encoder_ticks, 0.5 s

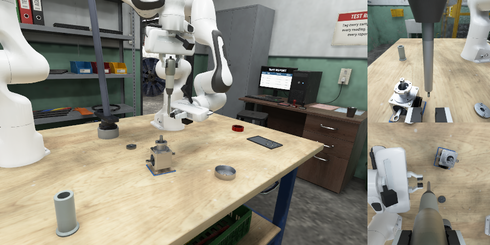R joints 10 -2 45 115 2 67 55, 366 94 368, 0 0 -100, 0 -100 0, 37. L joints -18 6 26 161 95 76 14, 363 126 172, 0 -99 -16, -100 0 0, 14. Camera 1004 -402 389, -71 64 -28, 66 75 5
2163,2023,2564,3356,2069,2806,2671,37,1847,2112,2346,3874,3130,2918,2213,14

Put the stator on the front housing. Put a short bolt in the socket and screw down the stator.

2160,2020,2560,3360,2071,2804,2663,0,1843,2108,2341,3873,3118,2914,2216,14
